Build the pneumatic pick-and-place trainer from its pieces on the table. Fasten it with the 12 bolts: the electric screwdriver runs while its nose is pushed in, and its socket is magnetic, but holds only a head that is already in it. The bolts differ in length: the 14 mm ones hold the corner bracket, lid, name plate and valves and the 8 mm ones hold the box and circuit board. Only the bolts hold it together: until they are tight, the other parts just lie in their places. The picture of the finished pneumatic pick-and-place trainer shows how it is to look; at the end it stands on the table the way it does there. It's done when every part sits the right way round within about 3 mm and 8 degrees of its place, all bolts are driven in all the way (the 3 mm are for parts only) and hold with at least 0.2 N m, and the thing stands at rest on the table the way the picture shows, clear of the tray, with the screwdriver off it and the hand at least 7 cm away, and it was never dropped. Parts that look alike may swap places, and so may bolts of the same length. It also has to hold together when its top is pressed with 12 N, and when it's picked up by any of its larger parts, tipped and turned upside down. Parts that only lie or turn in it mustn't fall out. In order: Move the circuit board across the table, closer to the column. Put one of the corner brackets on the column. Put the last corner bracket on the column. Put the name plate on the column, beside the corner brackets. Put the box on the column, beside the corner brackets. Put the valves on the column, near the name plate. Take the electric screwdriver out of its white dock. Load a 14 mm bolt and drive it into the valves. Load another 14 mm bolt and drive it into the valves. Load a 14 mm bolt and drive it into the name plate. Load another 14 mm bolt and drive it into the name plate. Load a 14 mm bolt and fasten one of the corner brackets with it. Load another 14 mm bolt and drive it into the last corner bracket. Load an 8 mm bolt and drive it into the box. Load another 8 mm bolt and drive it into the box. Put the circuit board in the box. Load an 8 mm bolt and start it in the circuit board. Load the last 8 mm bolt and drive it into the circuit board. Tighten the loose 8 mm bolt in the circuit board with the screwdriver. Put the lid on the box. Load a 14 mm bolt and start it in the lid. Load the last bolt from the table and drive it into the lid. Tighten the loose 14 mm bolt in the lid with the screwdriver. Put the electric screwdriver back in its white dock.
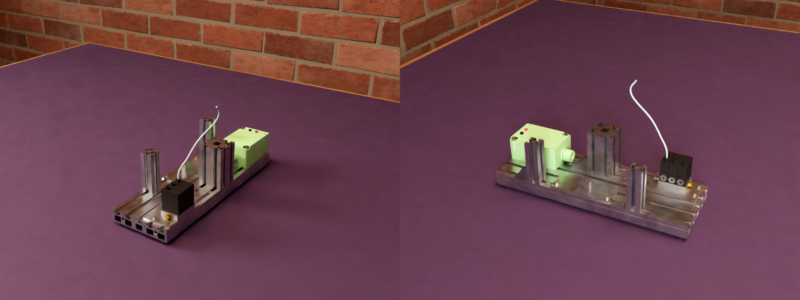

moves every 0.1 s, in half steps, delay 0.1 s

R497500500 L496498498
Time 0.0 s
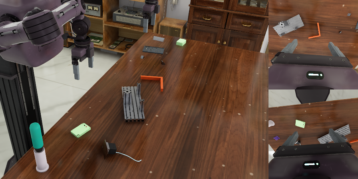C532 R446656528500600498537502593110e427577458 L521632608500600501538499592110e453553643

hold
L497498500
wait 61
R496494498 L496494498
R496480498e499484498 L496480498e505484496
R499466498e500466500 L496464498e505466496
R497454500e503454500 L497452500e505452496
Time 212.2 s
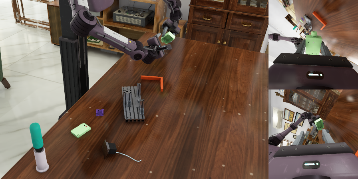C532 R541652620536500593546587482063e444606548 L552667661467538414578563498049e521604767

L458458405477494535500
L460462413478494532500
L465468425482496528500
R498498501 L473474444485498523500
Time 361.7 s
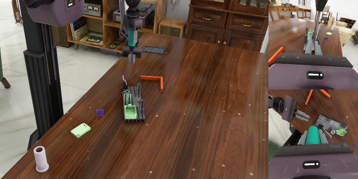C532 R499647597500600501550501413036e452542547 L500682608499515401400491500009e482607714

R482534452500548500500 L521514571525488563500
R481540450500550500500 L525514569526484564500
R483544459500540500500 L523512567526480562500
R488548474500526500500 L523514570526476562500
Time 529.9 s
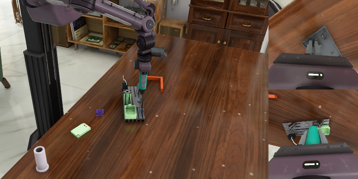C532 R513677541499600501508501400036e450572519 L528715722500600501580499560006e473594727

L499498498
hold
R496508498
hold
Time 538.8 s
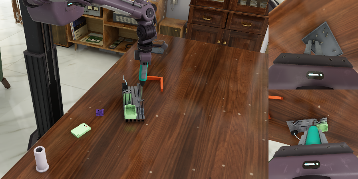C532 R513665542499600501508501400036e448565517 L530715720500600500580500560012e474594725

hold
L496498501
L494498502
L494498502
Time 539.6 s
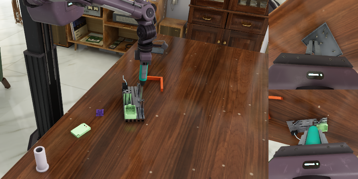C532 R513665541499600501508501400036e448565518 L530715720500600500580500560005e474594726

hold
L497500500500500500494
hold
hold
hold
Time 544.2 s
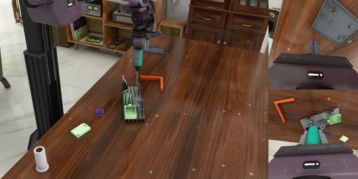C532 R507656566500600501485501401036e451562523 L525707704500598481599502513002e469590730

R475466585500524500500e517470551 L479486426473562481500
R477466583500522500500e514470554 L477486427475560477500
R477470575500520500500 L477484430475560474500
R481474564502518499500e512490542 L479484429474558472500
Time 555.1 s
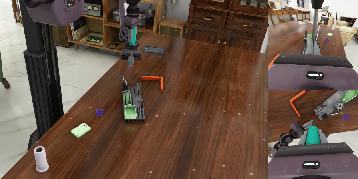C532 R499645598501600500456501410036e456551542 L499682597498512401400501502002e481611712

L500496500
L501496502
L500496503
L495496504
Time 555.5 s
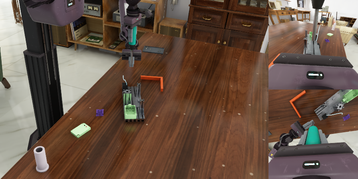C532 R499645598501600500456501410036e456551542 L499682597498511401400501502002e481611712

L491496502
L492496499
L493496495
L495496494
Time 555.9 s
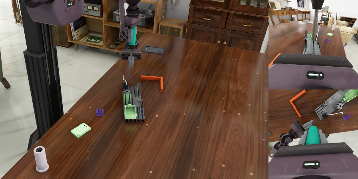C532 R499645598501600501456501410036e456551542 L499681598498511401400501502002e481611712

L498496494
L502496496
L504496499
R496500501503488500500 L500496500
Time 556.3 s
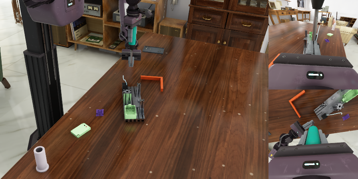C532 R499645598501600500456500410036e456551543 L499681597498511401400501502002e481611712

R496500501503470500500 L496496501
R496500501503460500500
R496498501501458502500
R496498501500458500500
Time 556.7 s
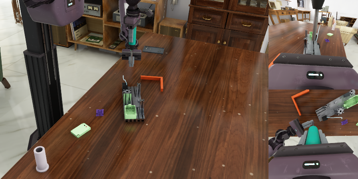C532 R499645598501600501474501403036e455550543 L499681597498512401400501502001e481611712

R497500503502458499500
R497500500503458500500
R497498500501458502500
R497500500503458500500
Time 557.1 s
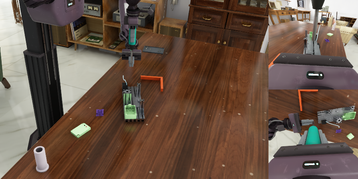C532 R499645599500600500507500400036e455548544 L499681598498511401400501502002e481611712

R496500501503460500500e496488511
R496498501503460500500
R496498501502458499500
R497500500503458500500
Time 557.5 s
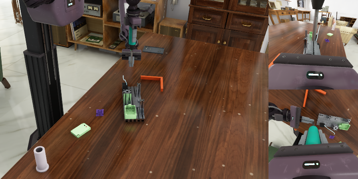C532 R499645599500600500538500407036e453544546 L499681597498511401400501502001e481611712

R497500500501460502500
hold
R497498500502506499500
R497498500502514499500 L497496500
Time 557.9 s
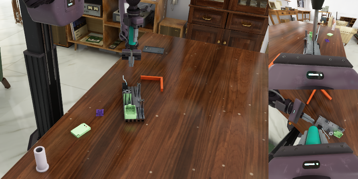C532 R500645599499600500560500420036e453543548 L499681597498511401400501502001e481611712

hold
hold
hold
hold
hold
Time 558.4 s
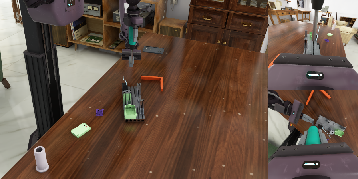C532 R500645599499600500555500417036e453543548 L499681598498511401400501502001e481611712

hold
hold
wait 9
R497498500502502499500
R497498500502516499500
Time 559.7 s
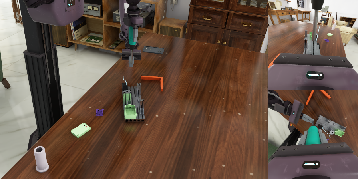C532 R500645599499600500555500417036e453543548 L499681598498511401400501502001e481611712

R496498498502532499500 L497498497
R496500498502540499500
R497500500502542499500
R497498500503542500500
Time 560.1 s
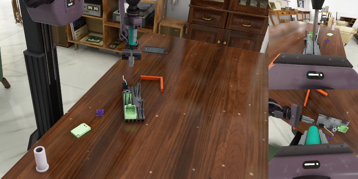C532 R499645599500600500537500407036e453545546 L499681597498511401400501502001e481611712

R497498500503542500500
R496498501502542499500
R496498501502540499500
R497498500503540500500
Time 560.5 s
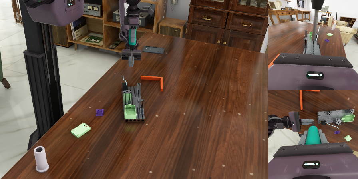C532 R499645599500600500505500400036e455548544 L499681597498511401400501502002e481611712

R497498500503542500500
R497498500503542500500
R496498501502542499500e503510497
R496498501502542499500
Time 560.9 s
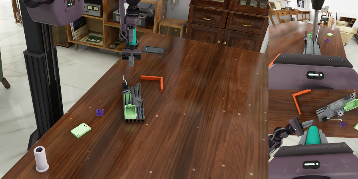C532 R499645598501600500473500404036e456551543 L499681597498511401400501502002e481611712

R498496501503538500500
R498496501503518500500
R497496500503492500500 L497498500
R497496500503486500500
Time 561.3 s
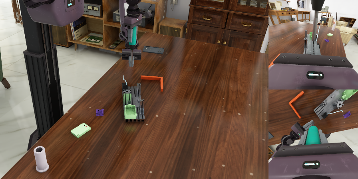C532 R499646598501600500450500413036e456552543 L499681597498511401400501502002e481611712

L496498498
R497498500502498499500
hold
R497496500
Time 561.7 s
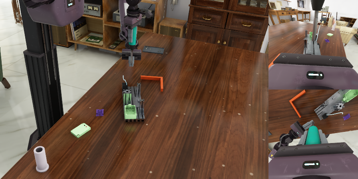C532 R499646598501600500456501410036e456552543 L499681598498511401400501502002e481611712

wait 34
L497496497
hold
L497498497500500500514
L496498498500500500510
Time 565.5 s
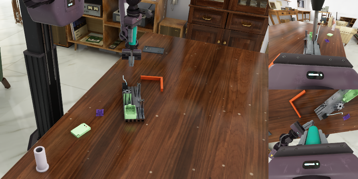C532 R499645598501600500456500410036e456552543 L499681597498511401400501502002e481611712

hold
hold
hold
hold
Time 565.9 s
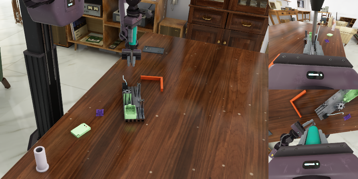C532 R499645599501600501456502410036e456552542 L499681597498511401400501502013e481611712

hold
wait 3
L497500500
L498504507
L498508520502500499497
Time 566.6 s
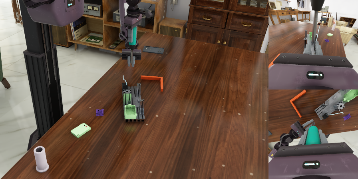C532 R499646599501600501456501410036e456552542 L499681598498511401400501502012e481611712

R494498487500496500500 L500508540503500500500
R494500471500492500500 L503506558507500502500
R494502444500486500500 L508510577518500506500
R495504417500480500500 L519512589528498508500
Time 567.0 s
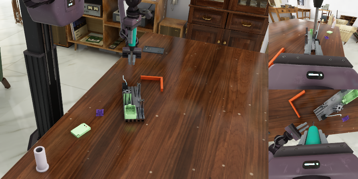C532 R499646594501600501460501408036e455552540 L500683608498516401400499502011e479609716

R498504402500476500500e472488445 L523514594531498508500
R498504396500472500500 L523516591532498510500
R498504396500472500500 L523516594533496508500
R498506396500472500500 L522516597533496508500
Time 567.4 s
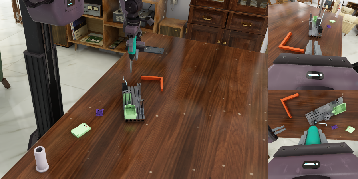C532 R499648573500600501479501402036e448550527 L505687629498538408400492499008e474596725

R498506396499472498500 L525518600533494508500
R495510399499472498500e467494465 L528518600533494508500
R494516413500476500500 L525516597533494508500
R494524429500480500500e485526468 L524516595533494508500
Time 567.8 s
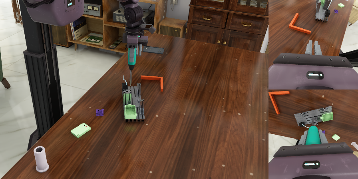C532 R499651550500600501500501400036e440549517 L511691652499560420401487491008e467588731

R495538454500488500500 L525516600533494508500
R497550479500496500500 L523516601533492508500
R499556496e517546496 L522518602534492505500
R498556501 L522518605534492505500
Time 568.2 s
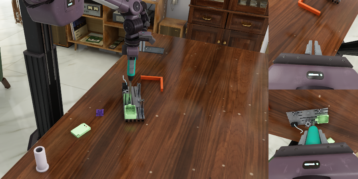C532 R499661542500600501508501400036e439555511 L517695674499578438403484482008e464585733

R496544501 L523516604534492505500
R496528501 L525514600535490504500
R496512501 L525514600535490504500
L523514601534490503500
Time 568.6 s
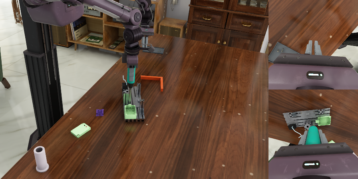C532 R499670543500600501507501400036e441562511 L523699698499592460405486471008e464585733

L526512601533490501500
R497496500500498500500 L525512600533490501500e531504481
Re503506500 L522512597533490501500
L523514591530490501500e536510477
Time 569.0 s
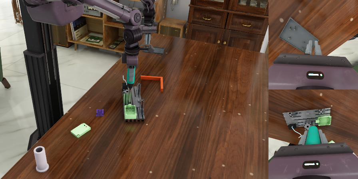C532 R499670543500600501508501400036e442562511 L528702721500599483408493461008e468586731

L515520569524494500500
L511520543517496498500
L500522521
R496496498 L498520504
